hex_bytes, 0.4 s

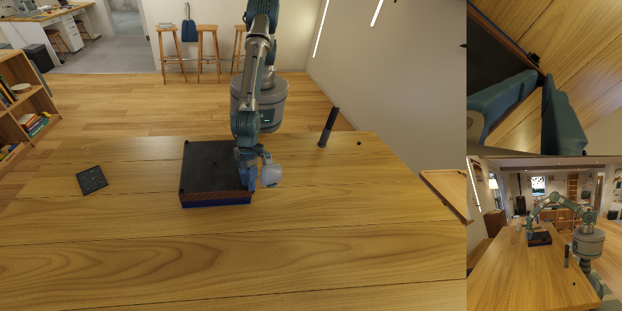R 78 603 508, 13 97 -18, 55 -22 -81, 14. Base. Camera 1467, 1 67 75, 100 -2 0

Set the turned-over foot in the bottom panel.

7FC7FB826800800800E26800800800
